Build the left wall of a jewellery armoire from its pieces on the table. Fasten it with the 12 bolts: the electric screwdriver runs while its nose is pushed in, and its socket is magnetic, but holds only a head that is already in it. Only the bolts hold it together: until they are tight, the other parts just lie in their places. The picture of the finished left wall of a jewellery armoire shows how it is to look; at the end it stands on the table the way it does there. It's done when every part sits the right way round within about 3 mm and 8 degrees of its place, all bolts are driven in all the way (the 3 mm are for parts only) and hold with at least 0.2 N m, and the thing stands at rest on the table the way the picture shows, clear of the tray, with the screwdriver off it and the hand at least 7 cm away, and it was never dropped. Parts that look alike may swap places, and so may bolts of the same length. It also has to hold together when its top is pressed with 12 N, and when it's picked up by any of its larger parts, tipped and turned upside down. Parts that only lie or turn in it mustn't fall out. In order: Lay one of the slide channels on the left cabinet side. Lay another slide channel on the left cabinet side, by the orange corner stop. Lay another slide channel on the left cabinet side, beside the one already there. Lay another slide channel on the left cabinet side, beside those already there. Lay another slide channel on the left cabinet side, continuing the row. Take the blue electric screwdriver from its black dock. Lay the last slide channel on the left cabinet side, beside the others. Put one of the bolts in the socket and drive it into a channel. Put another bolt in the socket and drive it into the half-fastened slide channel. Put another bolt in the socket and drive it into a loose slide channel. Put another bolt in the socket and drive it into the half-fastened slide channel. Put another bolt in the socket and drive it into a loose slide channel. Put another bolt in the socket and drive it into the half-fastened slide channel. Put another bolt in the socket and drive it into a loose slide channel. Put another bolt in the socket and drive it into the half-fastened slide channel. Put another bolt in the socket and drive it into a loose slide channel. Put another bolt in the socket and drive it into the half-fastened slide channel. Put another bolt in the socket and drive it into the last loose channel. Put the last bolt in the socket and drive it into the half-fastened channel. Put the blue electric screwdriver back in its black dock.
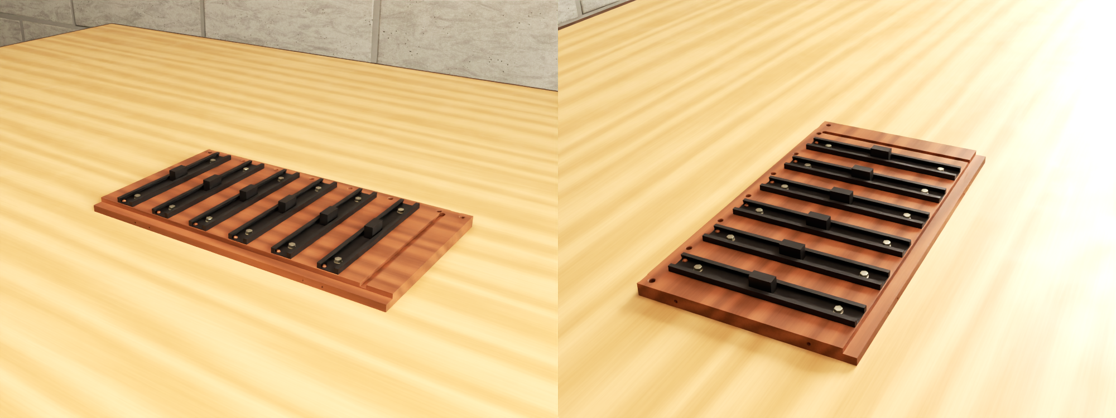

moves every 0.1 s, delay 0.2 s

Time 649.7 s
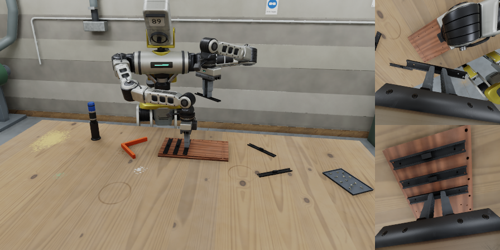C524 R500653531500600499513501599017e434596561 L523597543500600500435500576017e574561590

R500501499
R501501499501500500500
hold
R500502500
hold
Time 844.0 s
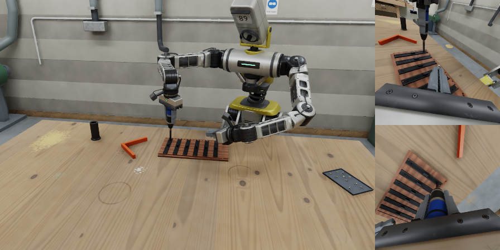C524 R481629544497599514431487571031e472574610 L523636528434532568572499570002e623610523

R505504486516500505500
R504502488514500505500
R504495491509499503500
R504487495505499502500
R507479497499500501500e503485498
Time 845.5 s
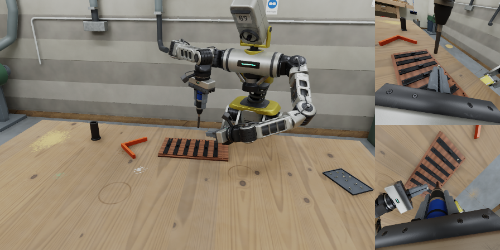C524 R516604531497600509430491571031e489554592 L523636528434532568572500570002e624609523

R510498497496500498500
R504501499
hold
hold
hold
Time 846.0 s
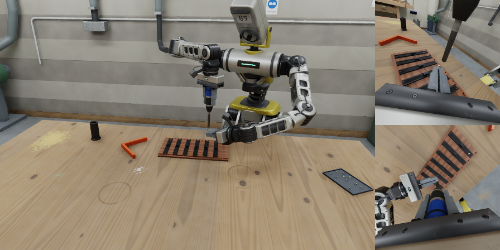C524 R524602530501600500430501572031e489552592 L523636528434532568572500570002e624609523

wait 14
R500500499
R499501499
R498504499
R497506499
R498506499
R498505498
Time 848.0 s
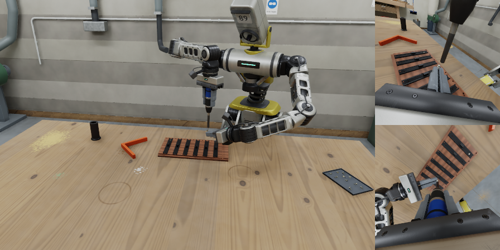C524 R523603529501600500430500572031e489553592 L523636528434532568572500570002e624609523

R499505499
R500504500
R500503500
R500504500
R500505500
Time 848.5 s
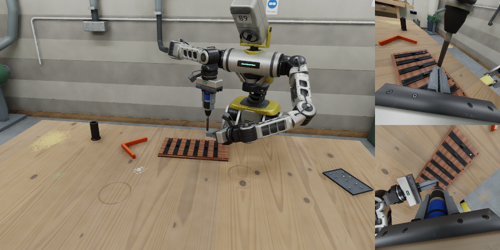C524 R523606529501600500430501572031e488555592 L523636528434532568572500570002e624609523

R500506501
R500506501
R500506501e500499501
R500506500 L499496500502500502500
R500505500 L499496500504500503500
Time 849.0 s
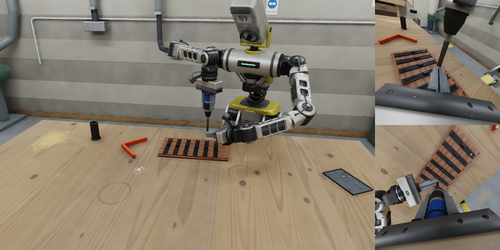C524 R523608529501600500430501572031e488555592 L523637528434533568572500570002e624609523

L499497501507500506500
L498498502509500509500
L498498502511500511500
L498498502511500511500
L498497502510500509500
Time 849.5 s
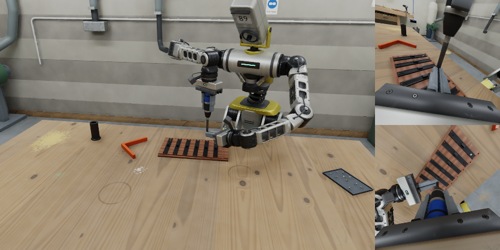C524 R523608529500600500430500572031e489555592 L523637529432519570572500570002e622612525

L498498502507500507500
R500502500 L499498501
R501500500
R501498500
R501497500
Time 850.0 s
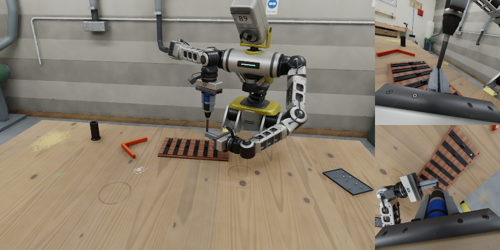C524 R523608529500600500430500572031e488555592 L522636529431503572572500570002e618617529

R500498500
hold
L500501500501500500500
hold
hold
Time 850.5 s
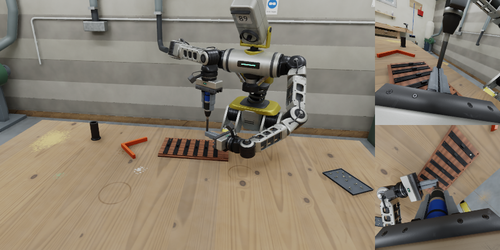C524 R523607529500600500430500572031e489554592 L522636529430503572572500570001e618617529

R501499500
hold
hold
hold
hold
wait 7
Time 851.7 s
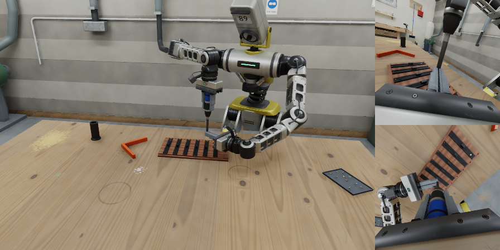C524 R523607529500600500430500572031e489554592 L522636529431502572572500570001e618617529

hold
hold
hold
hold
hold
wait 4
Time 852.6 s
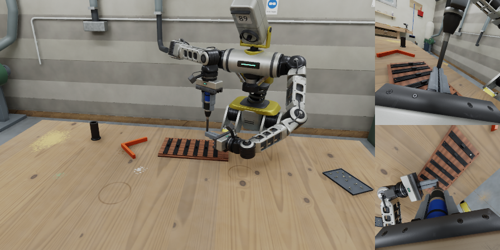C524 R523607529500600500430500572031e489554592 L522636529431502572572500570001e618617529

hold
hold
hold
hold
hold
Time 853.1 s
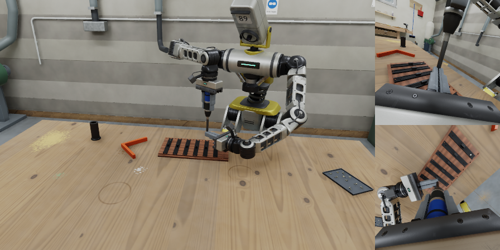C524 R523607529500600500430500572031e489554592 L522636529431502572572500570001e618617529

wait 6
L500500500500500500514
L500500500500500500507
hold
hold
L501500499
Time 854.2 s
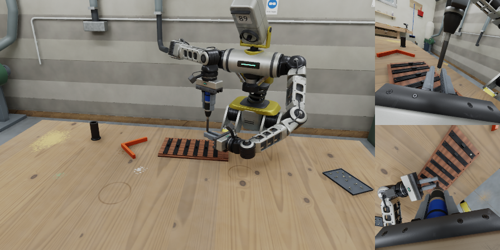C524 R523607529501600500430500572031e489554592 L522636529430502572572500570008e618617529

R500498500 L503500497
R498498500 L508500492500499498500
R494498499 L516501487502499495500
R486500498 L524502482505498489500
R475504496 L530503480510497479500
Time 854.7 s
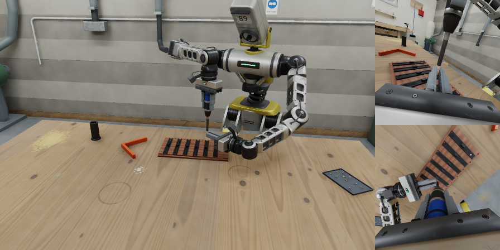C524 R522607529501600500430501572031e489554592 L524636527430503571571498570006e619617528

R464508494 L536504479514495470500
R457512492 L540505480516494465500
R454514491 L542506480517492462500
R452515491 L542507479518489462500
R453514491 L543507479518487462500
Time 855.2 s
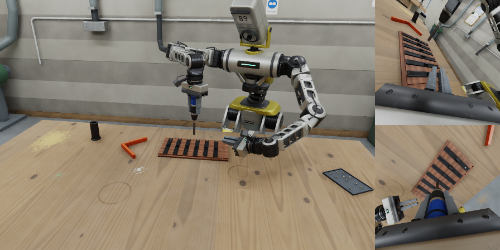C524 R505611525501600500430501572031e485557594 L543638517430521568553451570006e635611523

R454514491 L543506480518485463500
R458515492 L543506480517483463500
R465514494 L543507480516481464500e525474497
R476513496 L543506479515479465500
R487511498 L543505479515477466500
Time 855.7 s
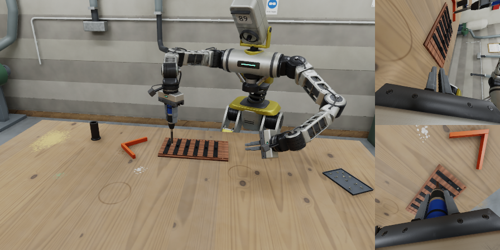C524 R481619521501600500430501572031e485564593 L565642506435547560487416552006e652599520

R495509499 L543505479514475467500
R499505499 L543505479513473468500
R500502500 L543505478512471469500
L543505478511469471500
R500500500 L543505478509468472500
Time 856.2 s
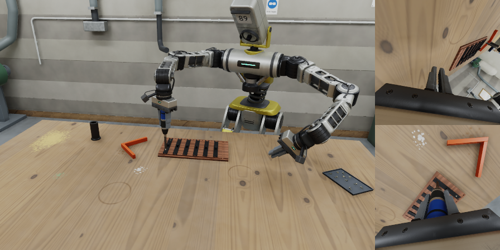C524 R476624520501600500430501572031e486567591 L589645495446569548424435509006e663588520

L544505478508467473500
L544505477508466474500
L544504478506464476500
L544504478505463477500
L544504478503462479500
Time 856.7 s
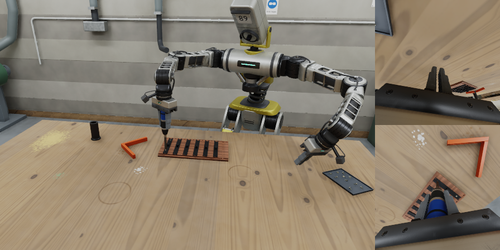C524 R476625520501600500430500572031e486568591 L612647483461586532416480449006e671581523

L542504478502463481500
L537503481500466485500
L532502484499470488500
L530502485499472489500
L529502485498473490500e504494502
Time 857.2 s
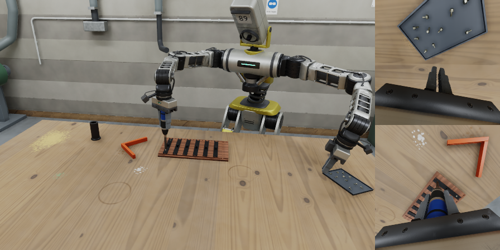C524 R476625520501600500430500572031e486568591 L634649472476596514464505407006e677578527

L528503486497474491500
L527503486497474492500
L528506486497474492500
L524507488498478493500
L515507493498486495500
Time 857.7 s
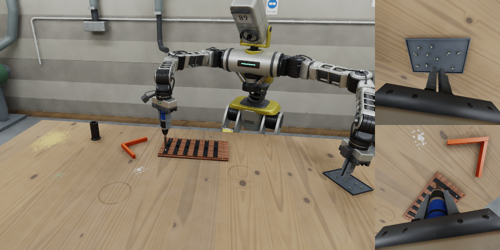C524 R476625520501600500430500572031e486567591 L649651465489599502513503401006e680576529

L506505497499494497500
hold
L500500500500500500500
hold
hold
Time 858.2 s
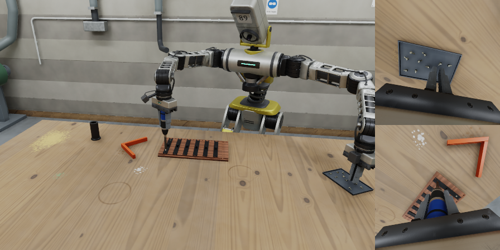C524 R476625520501600500430500572031e486567591 L655653462495600498531500405006e679577528

hold
hold
hold
hold
hold
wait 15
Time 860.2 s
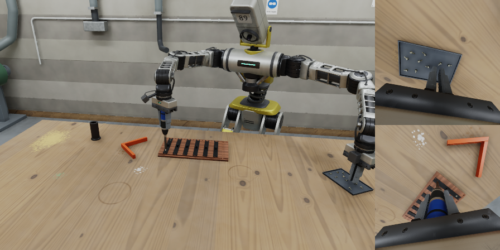C524 R476625520501600500430500572031e486567591 L655653462495600498531500405006e679577528

hold
hold
hold
hold
hold
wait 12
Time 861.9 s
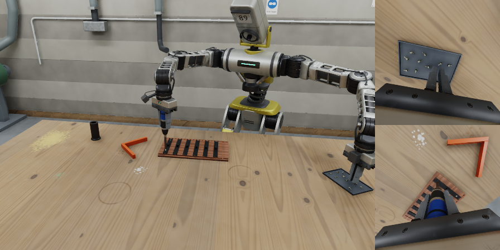C524 R476625520501600500430500572031e486567591 L655653462495600498531500405006e679577528

hold
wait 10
R500500500 L500501501500502500500
R500501500 L501501501500506500500
R500502499 L501501500500511500500
R500502499 L501502500500515500500
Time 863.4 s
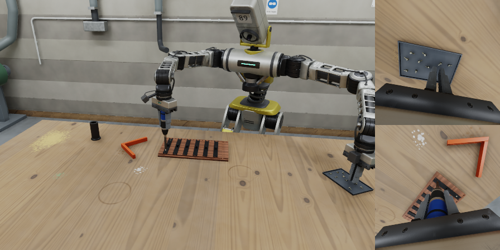C524 R476625520501600500430500572031e486567591 L655653462495600498528500404006e679577528

R500503500 L500502501500517500500
R500503500 L501501501500518500500
L501501501500519500500
R500500499 L501503500500518500500
R501500499 L501504500500513500500
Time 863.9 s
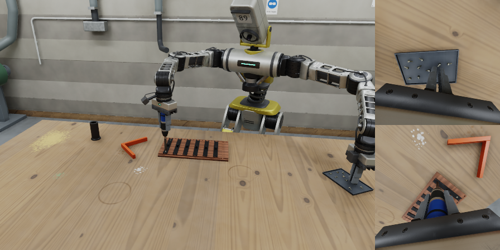C524 R476627519501600500430500572031e487568591 L655654463495600500499500400006e679577528

R501500501 L501505501500509500500
L500505501
R499499501 L500505500
R498499500 L500504500500500500500
R498499499
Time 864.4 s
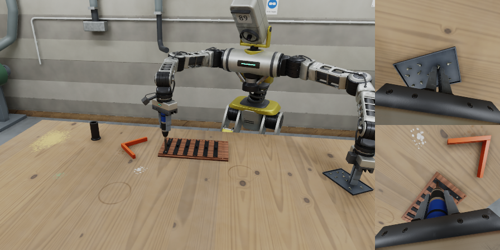C524 R476627520501600500430500572031e486569591 L655656463495600501481500402006e678578528

R500499498
R502499498 L500502500500500500497
R502499500
R501499502
R499499502
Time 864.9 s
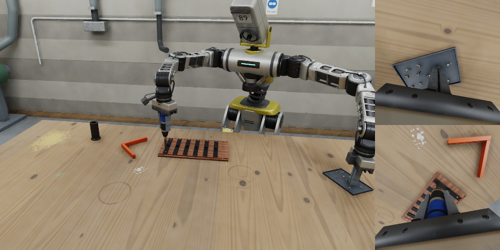C524 R476627519501600500430500572031e487569590 L656657463495600501481500402002e678579527

R497499500 L500502500500500500497
R498500498
R500500497
R501501499
R501501500
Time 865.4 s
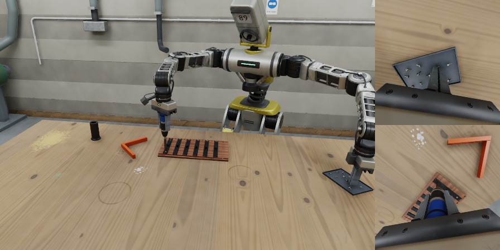C524 R476627519501600500430501572031e487569591 L656657463495600501481500402002e678579527

hold
R500500500
hold
hold
hold
hold
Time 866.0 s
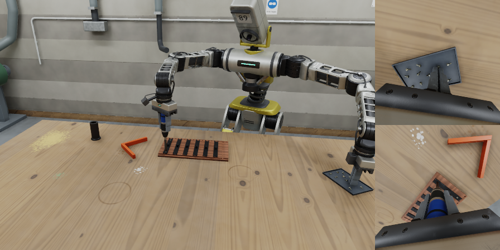C524 R476628520501600500430501572031e487569591 L656657463495600501481500402002e678579527

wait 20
L500501500
L499498501
L498494501500502501500
R500500500 L491488504501508502500
R500502500 L482486509502515505500
R500503500 L468488515502524508500
R500504500 L458491521503532510500
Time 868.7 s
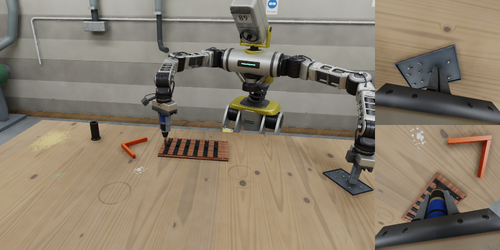C524 R476628519501600500430500572031e487569591 L654654464494600502476500403002e679578528

R500505500 L452494524503538512500
R500506500 L450495526503540513500e491500494
R500507500 L450496526502539515500
R500507500 L450495525500539517500
R500507500 L451496525499538518500
